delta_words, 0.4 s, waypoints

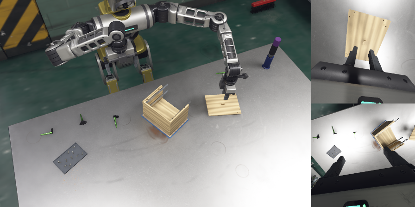R -155 975 865, 0 100 0, 93 0 37, 110. L 362 1292 946, 0 100 1, 7 1 -100, 32. Base. Camera 2148, -1 82 57, 100 1 0

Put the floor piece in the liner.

R right 0 L right 2 down 70 near 2 tipaway 0 B500500500
